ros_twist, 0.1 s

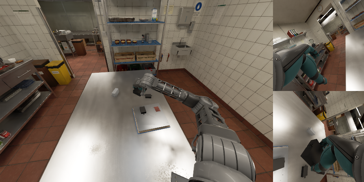R 469 -605 1012, -4 -50 -86, 100 -9 1, 67, tips 16 7 125, 24 88 125, 6 88 125, -10 43 56. L 567 241 1106, 46 -18 -87, -82 30 -50, 82, tips 15 2 124, 24 -95 125, 7 -95 125, -10 -40 66. Base. Head -60 40. Camera 202 -74 1499, 38 -66 -65, -87 -49 0

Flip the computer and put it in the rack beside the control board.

right_twist: {linear: {x: -0.041, y: 0.054, z: 0.057}, angular: {x: 0.00, y: 0.00, z: 0.00}}
right_gripper: {position: 0.052}
right_thumb: {thumb_x: -0.005, thumb_y: -0.048, thumb_z: 0.004}
right_index: {index_x: 0.005, index_y: 0.025, index_z: 0.000}
right_middle: {middle_x: 0.000, middle_y: 0.026, middle_z: 0.001}
right_ring: {ring_x: 0.000, ring_y: 0.000, ring_z: 0.000}
left_twist: {linear: {x: 0.000, y: 0.000, z: 0.000}, angular: {x: 0.00, y: 0.00, z: 0.00}}
left_gripper: {position: 0.082}
left_thumb: {thumb_x: 0.000, thumb_y: 0.000, thumb_z: 0.000}
left_index: {index_x: 0.000, index_y: 0.000, index_z: 0.000}
left_middle: {middle_x: 0.000, middle_y: 0.000, middle_z: 0.000}
left_ring: {ring_x: 0.000, ring_y: 0.000, ring_z: 0.000}
cmd_vel: {linear: {x: 0.000, y: 0.000}, angular: {z: 0.00}}
head: {pan: 0.00, tilt: 0.00}
